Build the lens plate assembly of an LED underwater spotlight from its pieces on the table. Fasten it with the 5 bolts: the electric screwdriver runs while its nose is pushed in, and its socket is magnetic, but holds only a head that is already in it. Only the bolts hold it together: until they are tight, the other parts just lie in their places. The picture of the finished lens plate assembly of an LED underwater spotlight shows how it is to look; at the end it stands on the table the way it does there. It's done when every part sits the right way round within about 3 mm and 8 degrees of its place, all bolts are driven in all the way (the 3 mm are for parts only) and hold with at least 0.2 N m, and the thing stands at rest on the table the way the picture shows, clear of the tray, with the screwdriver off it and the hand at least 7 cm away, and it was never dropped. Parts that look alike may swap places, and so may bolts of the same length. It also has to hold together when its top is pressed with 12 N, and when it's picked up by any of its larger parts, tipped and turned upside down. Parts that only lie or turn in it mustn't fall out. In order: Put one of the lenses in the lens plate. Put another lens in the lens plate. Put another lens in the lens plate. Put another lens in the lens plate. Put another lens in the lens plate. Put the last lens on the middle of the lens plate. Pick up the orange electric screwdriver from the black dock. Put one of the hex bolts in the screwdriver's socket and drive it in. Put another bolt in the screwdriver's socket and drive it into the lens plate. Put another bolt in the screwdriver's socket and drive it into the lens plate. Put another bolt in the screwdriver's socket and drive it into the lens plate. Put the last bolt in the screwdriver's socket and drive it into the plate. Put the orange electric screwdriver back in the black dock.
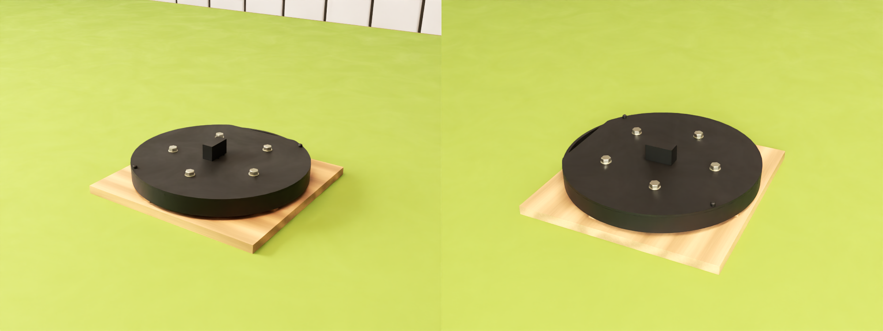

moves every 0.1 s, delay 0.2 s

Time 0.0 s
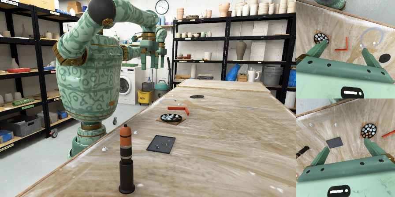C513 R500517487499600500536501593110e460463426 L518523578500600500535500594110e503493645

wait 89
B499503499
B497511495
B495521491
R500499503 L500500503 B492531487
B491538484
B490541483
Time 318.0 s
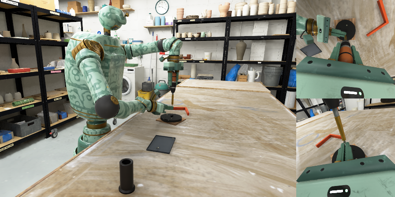C513 R535576523582522552554500416002e460549429 L535543522500600500582500557032e526485595

L499504500
L500504500
L500505501
L499505501
L499505501
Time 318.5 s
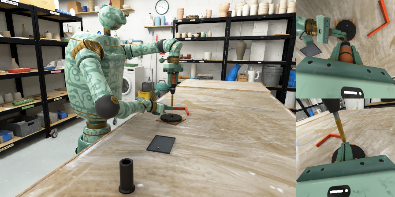C513 R535577523582523552553500415002e460549429 L534545522500600500582500557032e526486595

L499504500
hold
hold
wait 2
L499501500
L498499500
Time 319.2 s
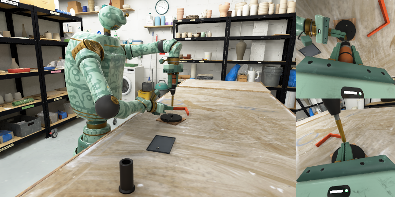C513 R535577523582523552553500415002e460549429 L534546522500600500582499557032e526486594

L498497500
hold
hold
hold
hold
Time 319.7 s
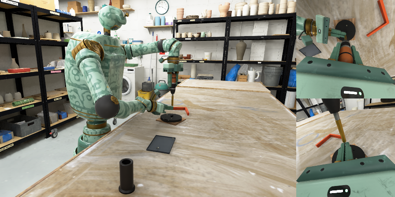C513 R535577523582522552554500416002e460549429 L534545522501600501582499557032e526486594

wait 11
L499500500
L499499500
L499498500
L499497500
hold
L499498500
hold
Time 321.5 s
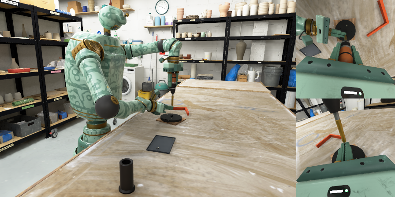C513 R535576523582522552554500416002e460549429 L534544522500600500582500557032e526485595

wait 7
L499498501
L499496501
L500494500
L500495500
R500499500501500499500
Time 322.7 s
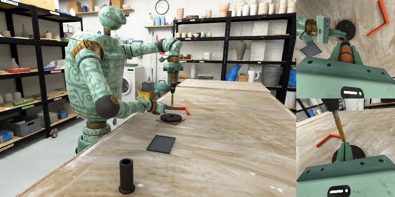C513 R535576523582522552554500416002e460549429 L534543523500600500582500557032e526485595

R500498500503500495500
R500498501505500491500
R500498501507500490500
R500498500506500491500
R500499500504500494500
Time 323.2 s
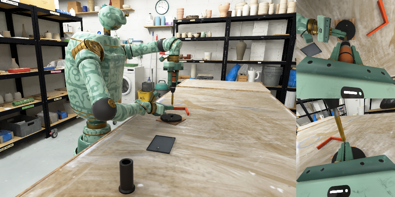C513 R535576523584512553554500416002e457552431 L534543523500600500582500557032e526485595

hold
hold
R499500500
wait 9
L499499500
L499501499
L499503499
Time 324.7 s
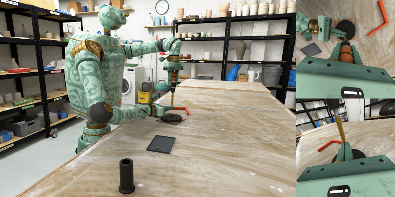C513 R536576523584504554554501416002e453556433 L534543523500600500582500557032e526485595

L500504500
L500504501
L500505501
L500506501
L500506501
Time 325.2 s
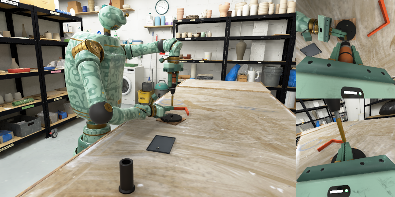C513 R535576523584504554554501416002e453556433 L534544522500600500582500557032e526486595

L499505500
hold
L499503500
hold
hold
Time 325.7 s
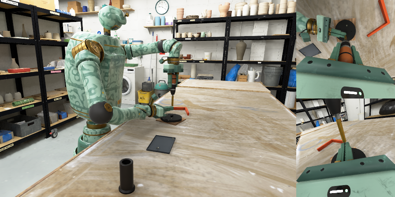C513 R535577523584505554554501416002e453556433 L535546522500600500582500557032e526486594

L499502500
L499500500
L499498500
L499498500
R500498501500500499500
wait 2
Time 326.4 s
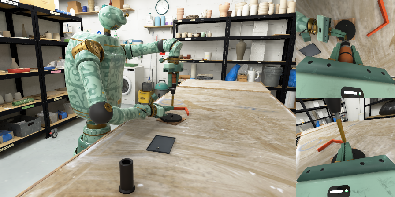C513 R535576523584504554554500416002e453556433 L535545522500600501582499557032e526486594

R499498500
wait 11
L499500500
L499498500
L499497500
L499497500
hold
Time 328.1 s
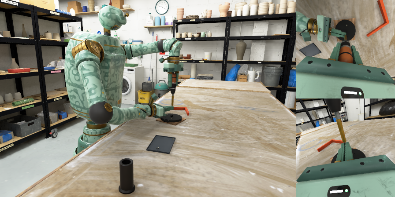C513 R535576523584504554554500416002e453556433 L535544522500600501582500557032e526485594

hold
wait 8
L499498500
L499496500
L499495500
hold
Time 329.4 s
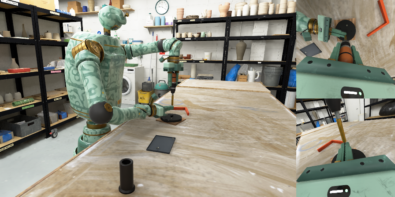C513 R535576523584504554554500416002e453556433 L534544522500600500582500557032e526485595

R500500500499500502500
R500500500496500506500
R499500500494500509500
R498500500493500510500
R498501500494500509500
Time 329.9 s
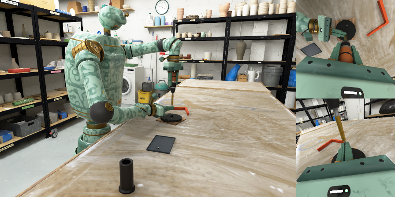C513 R536576523584508553554500416002e454555432 L534543522500600500582500557032e526485595

hold
R499500500499500502500
hold
hold
R500499500
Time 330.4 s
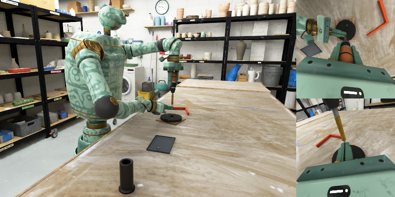C513 R535577523582522552553500415002e460550430 L534543522500600500582500557032e526485595

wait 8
L499500500
L499502500
L500503500
L500504500
R499499500 L500504500
L499505500
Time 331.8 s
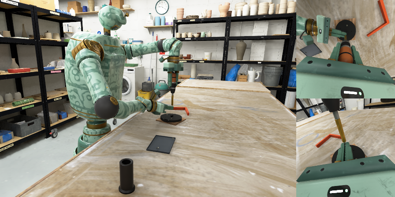C513 R535576523582522552553500415002e460550430 L534544522500600500582500557032e526485595

L499505500
L499505500
hold
hold
hold
